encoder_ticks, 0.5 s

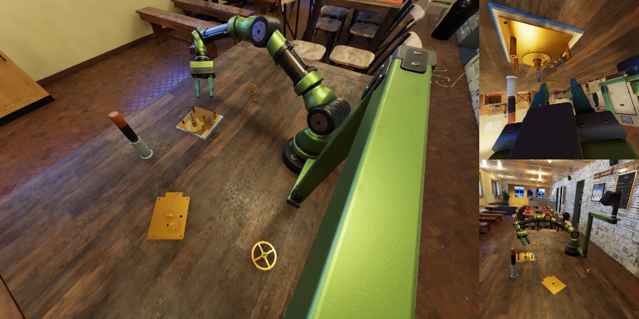R joints 20 61 19 51 -29 131 -1, 471 17 122, -45 60 -66, -79 -61 -1, 44. Camera 19 441 534, 30 -46 -83, -84 -55 0
2270,2738,2263,2632,1719,3536,2036,44

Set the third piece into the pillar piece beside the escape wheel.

2333,2556,2200,2869,1857,3194,2162,44
